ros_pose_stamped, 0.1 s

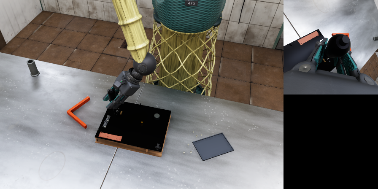R 683 -301 929, 15 -57 -80, -83 -52 21, 29. Base. Camera 1410 -81 1762, -68 -9 -73, -13 99 0
pose: {position: {x: 0.6828, y: -0.3006, z: 0.9285}, orientation: {x: 0.847, y: -0.431, z: 0.209, w: 0.233}}
gripper: {position: 0.0290}
base: {forward: 0.0000, left: 0.0000, turn_left: 0.000}

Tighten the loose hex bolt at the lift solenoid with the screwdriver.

pose: {position: {x: 0.6928, y: -0.2986, z: 0.9282}, orientation: {x: 0.854, y: -0.418, z: 0.182, w: 0.250}}
gripper: {position: 0.0000}
